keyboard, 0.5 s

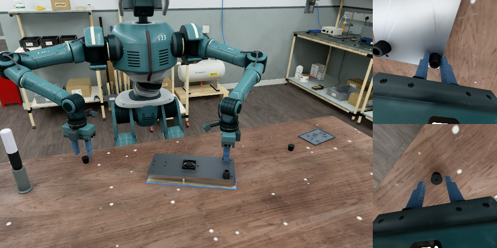R -401 607 909, 0 100 0, 97 0 -23, 44. L 158 601 879, 0 100 0, 10 0 100, 24. Base. Camera 656, 0 47 89, 100 -1 0

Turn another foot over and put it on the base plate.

L> f2 x24
